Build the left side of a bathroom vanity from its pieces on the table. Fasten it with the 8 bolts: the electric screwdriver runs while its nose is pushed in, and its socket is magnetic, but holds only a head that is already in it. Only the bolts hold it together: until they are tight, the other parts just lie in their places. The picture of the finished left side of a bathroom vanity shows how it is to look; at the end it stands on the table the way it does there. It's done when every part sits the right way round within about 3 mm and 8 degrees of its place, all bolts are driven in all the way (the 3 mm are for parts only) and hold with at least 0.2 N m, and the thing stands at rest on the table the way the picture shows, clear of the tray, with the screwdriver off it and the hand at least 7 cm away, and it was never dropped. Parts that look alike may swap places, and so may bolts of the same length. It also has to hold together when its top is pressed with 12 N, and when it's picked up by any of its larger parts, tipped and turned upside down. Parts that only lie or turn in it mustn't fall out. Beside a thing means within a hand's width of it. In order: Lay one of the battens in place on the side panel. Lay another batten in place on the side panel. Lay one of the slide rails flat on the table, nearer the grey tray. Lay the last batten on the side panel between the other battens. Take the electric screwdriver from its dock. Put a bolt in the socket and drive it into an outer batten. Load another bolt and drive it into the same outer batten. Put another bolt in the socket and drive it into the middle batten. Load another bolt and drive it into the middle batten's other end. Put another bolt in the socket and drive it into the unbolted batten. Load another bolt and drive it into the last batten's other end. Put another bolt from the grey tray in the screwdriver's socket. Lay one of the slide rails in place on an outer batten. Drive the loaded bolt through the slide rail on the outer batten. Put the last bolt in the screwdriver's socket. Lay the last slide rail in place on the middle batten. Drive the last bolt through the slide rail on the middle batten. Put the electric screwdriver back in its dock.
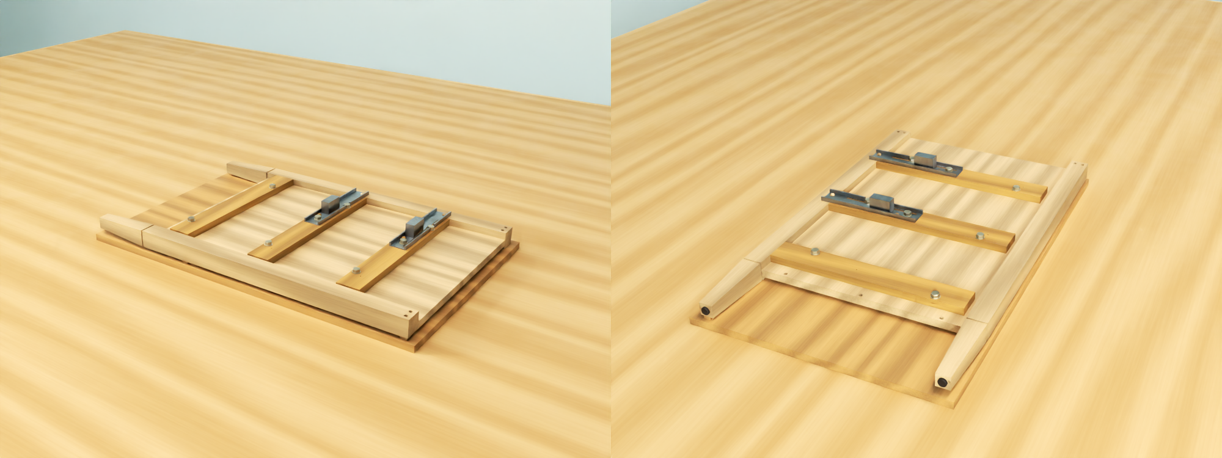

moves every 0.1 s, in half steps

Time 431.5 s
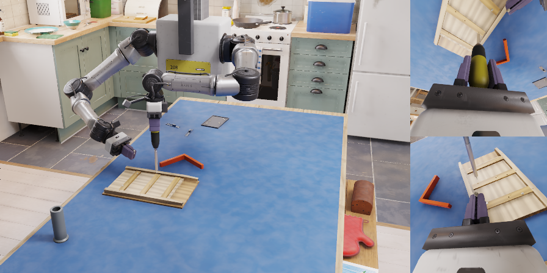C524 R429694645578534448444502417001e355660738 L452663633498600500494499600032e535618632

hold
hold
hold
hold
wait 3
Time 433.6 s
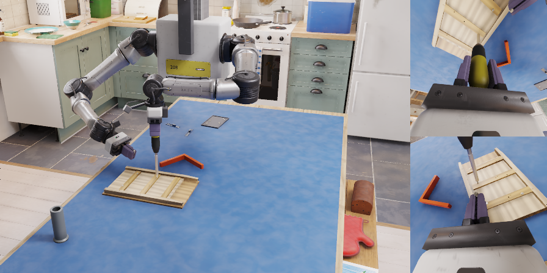C524 R429694645578534448444502417001e355660738 L452668632498600501494499600032e535621632

hold
hold
hold
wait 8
L501500502
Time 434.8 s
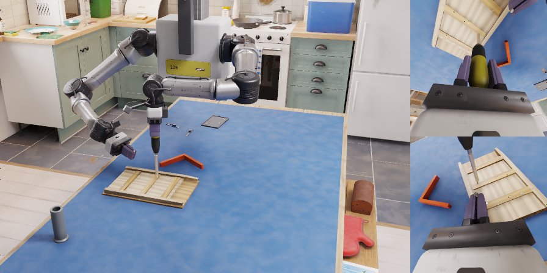C524 R429694645578534448444502417001e355660738 L452669632498600501494499600032e535621632

L501496502
L501496502
L501496502
hold
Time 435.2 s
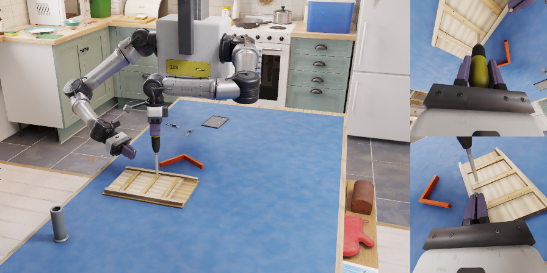C524 R429694645578534448444502417001e355660738 L452668633498600500494499600032e535621632

hold
L499500498
hold
L499502498
hold
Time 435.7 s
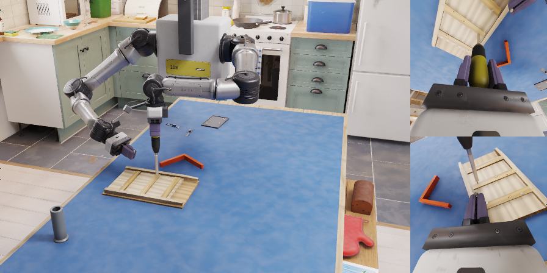C524 R429694645578534448444502417001e355660738 L452669633498600500494499600032e535621632

hold
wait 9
L500500500
L500506500
L500510500
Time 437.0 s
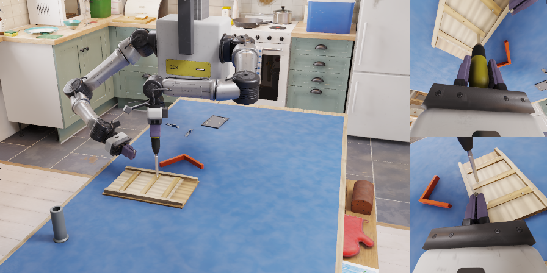C524 R429694645578534448444502417001e355660738 L452669633498600500494500600032e535621632

L500510500
L500508500
L500510500
L500512500
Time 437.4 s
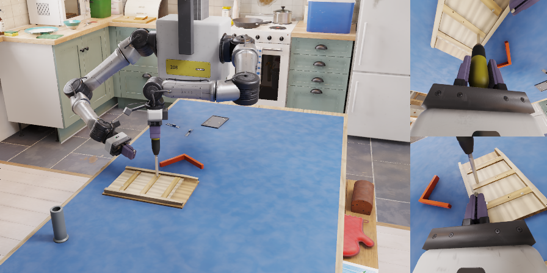C524 R429694645578534448444502417001e355660738 L452671633498600501494499600032e535622632

hold
hold
hold
hold
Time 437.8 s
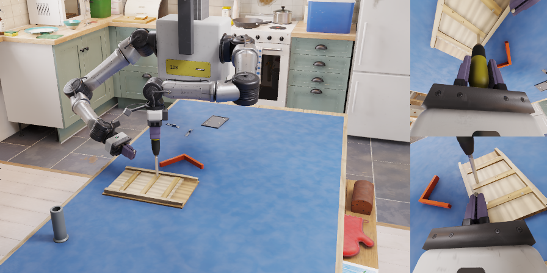C524 R429694645578534448444502417001e355660738 L452671633498600501494499600032e535622632

hold
L501508502
hold
hold
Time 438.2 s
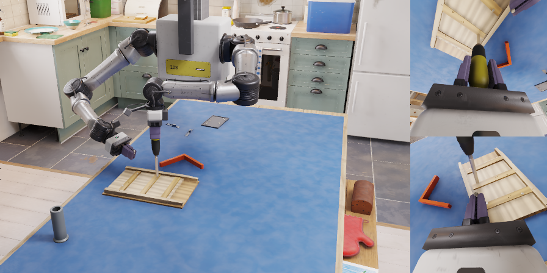C524 R429694645578534448444502417001e355660738 L452671633498600501494499600032e535622632

L502508499
hold
L500508500
hold
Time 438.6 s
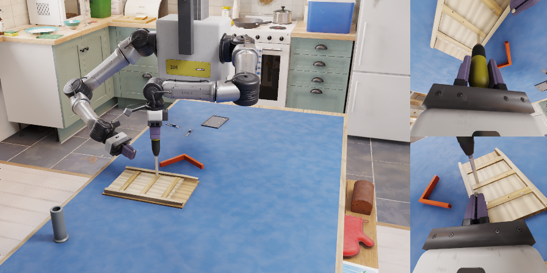C524 R429694645578534448444502417001e355660738 L452671633498600501494499600032e535622632

hold
hold
hold
L501508502
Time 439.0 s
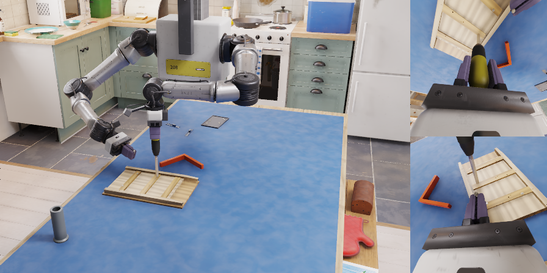C524 R429694645578534448444502417001e355660738 L452671633498600501494499600032e535622632

hold
L502508499
L502508499
hold
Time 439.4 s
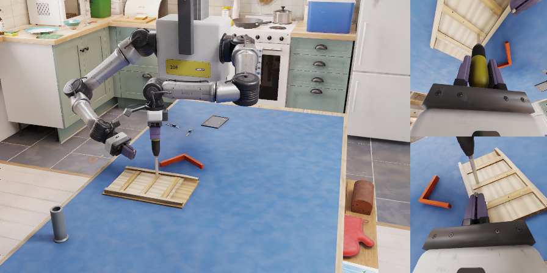C524 R429694645578534448444502417001e355660738 L452672633498600501494499600032e535623632

L500508500
hold
hold
hold
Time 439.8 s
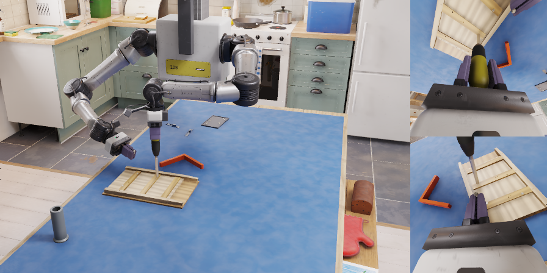C524 R429694645578534448444502417001e355660738 L452672633498600501494499600032e535623632

L500508500
hold
hold
L501508502
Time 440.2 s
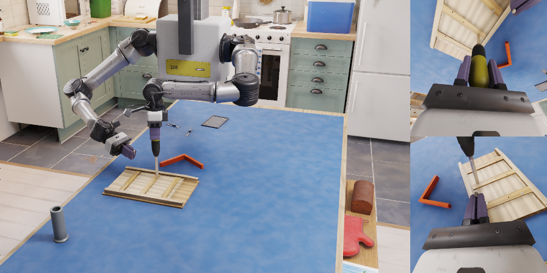C524 R429694645578534448444502417001e355660738 L452672633498600501494499600032e535623632

hold
L502508499
L502508499
hold
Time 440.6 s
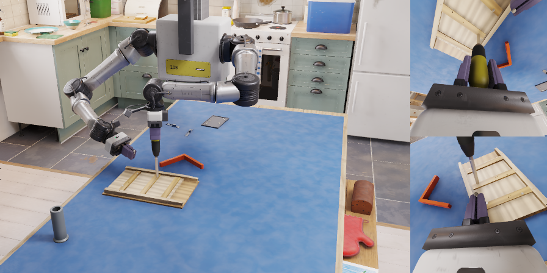C524 R429694645578534448444502417001e355660738 L452672633498600501494499600032e535623632

L500508500
hold
L501508502
hold
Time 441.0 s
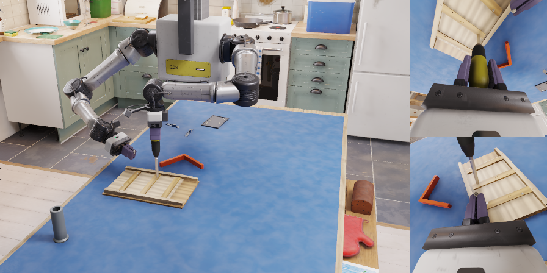C524 R429694645578534448444502417001e355660738 L452672633498600501493499600032e535623632

hold
L500510500
hold
L502508499
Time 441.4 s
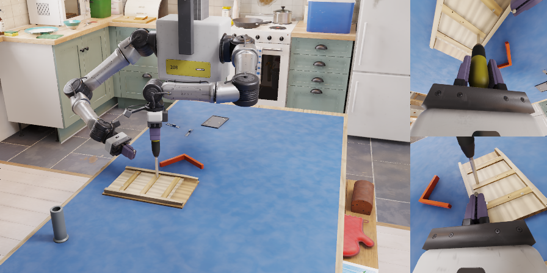C524 R429694645578534448444502417001e355660738 L452672633498600501494499600032e535623632

hold
hold
hold
hold
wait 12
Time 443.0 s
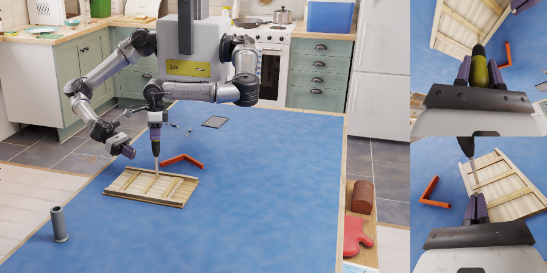C524 R429694645578534448444502417001e355660738 L452672633498600501494499600032e535623632

hold
hold
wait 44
L503508501
R499502498501494502500 L512506503496500506500
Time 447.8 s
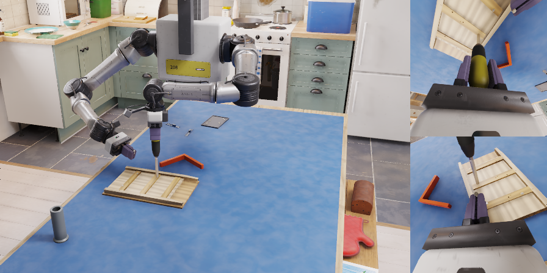C524 R429694645578534448444502417001e355660738 L452672633498600501494499600032e535623632

R498506496502488504500 L527504506496500515500
R498510490502478504500 L543506508495500524500
R494516487502468506500 L553508512493500529500e600518509
R493518483502460504500 L556512513492500532500
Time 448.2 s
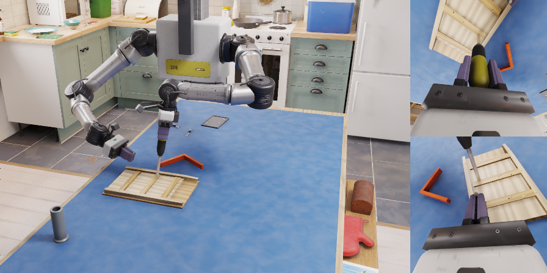C524 R428696643584537461458502409001e358662733 L459672634479598496494502600032e552626633

R492518482501456502500 L553516512492500532500
R493516483501460497500 L546516511494500527500
R493512488500468496500 L534514507495500519500
R492508492498476496500 L519506505498500510500
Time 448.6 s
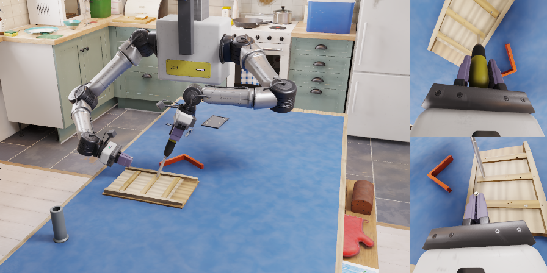C524 R426700639593536488486502401001e365663722 L468675636457590491493506600032e571632639

R496506495498486496500 L510496502
R499504498499494498500 L507482501
L505468502499500498500
R500500500 L482456503501500493500
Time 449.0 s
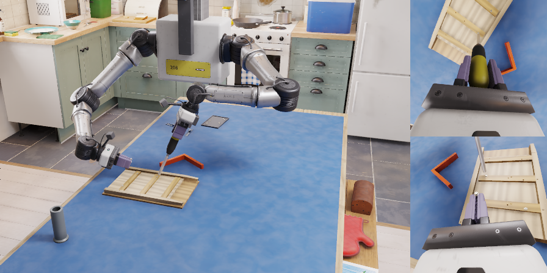C524 R426700639594534494493501400001e367664719 L470673637457590491493506600032e573630639

L450446504503500486500
L421442503505500481500e390454462
L410444504506500478500
L408448505505500476500
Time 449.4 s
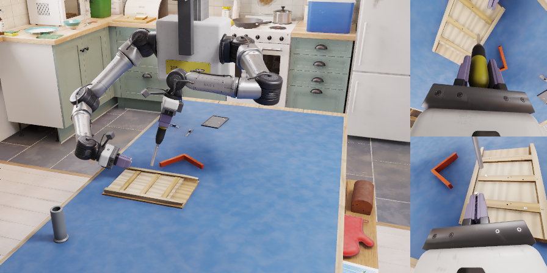C524 R425700639594534493493501400001e367664719 L458662638469595494493504600032e552621632

L409448506504500479500
L408452505504500479500
L408454505504500479500
L415462506504500479500
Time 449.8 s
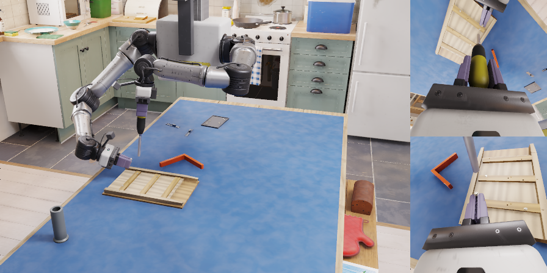C524 R426700639594534493492501400001e367664719 L439651639486599498494501600032e524612633

L426472506503500481500
L453494503502500488500
L480512500
L497514499e496502502
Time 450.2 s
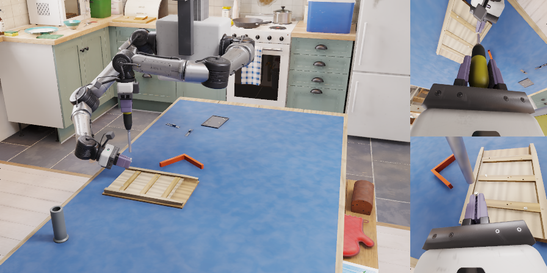C524 R425700639594534493492502400001e367664719 L426648640498600500494499600032e508609637

hold
hold
hold
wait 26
L500500500
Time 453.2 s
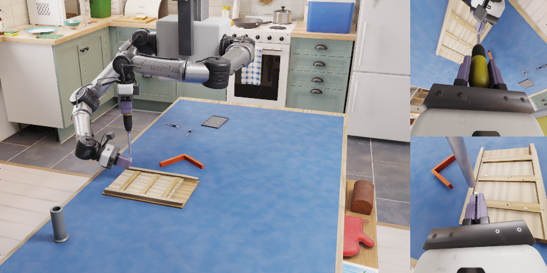C524 R426700639594534493492502400001e367664719 L426649640498600500494499600032e509608637

L502506499
L504514498
L502518499
L500516500
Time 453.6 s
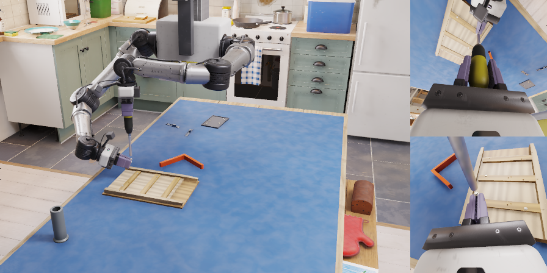C524 R426700639594534493492502400001e367664719 L426652640498600500494499600032e509610637

L500512500
L500510500
L499508498
L499506498
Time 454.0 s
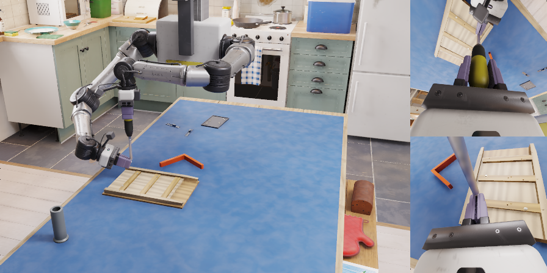C524 R426700639594534493492502400001e367664719 L426655640498600500494500600032e509612637

hold
L499500498
L501500497
L502500499
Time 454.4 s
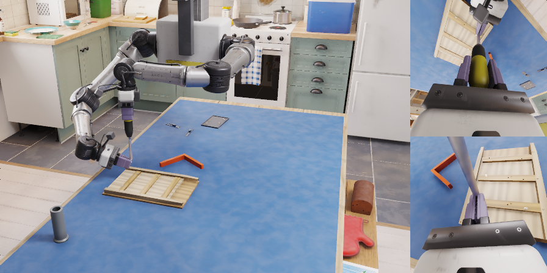C524 R426700639594534493492502400001e367664719 L426655640498600501494499600032e509612637

L503500501
L501500502
L496500502
hold
